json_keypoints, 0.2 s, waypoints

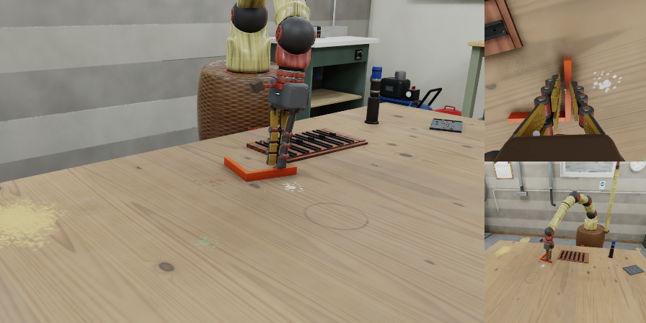R 745 -59 43, 3 -10 -99, 96 27 0, 15. Base. Camera 1772 -334 389, -93 17 -32, 17 98 2
{"arm": {"points": [740.8, -47.4, 161.9, 728.0, -64.0, 42.5, 761.5, -54.5, 42.7]}, "base": [0.0, 0.0, 0.000]}

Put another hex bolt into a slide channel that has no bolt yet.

{"arm": {"points": [737.0, -27.1, 160.9, 728.3, -61.3, 44.9, 761.8, -51.8, 44.8]}}
